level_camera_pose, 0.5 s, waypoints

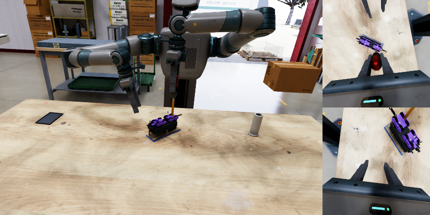R -106 448 916, 28 96 -2, -6 0 -100, 60. L 66 305 831, 0 100 1, 31 -1 95, 30. Base. Camera 527, 2 44 90, 100 -4 0
R474612479528596498494500400060 L516576458500600501531499595030 B500500500

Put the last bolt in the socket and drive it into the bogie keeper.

L516577458500600501531499595020
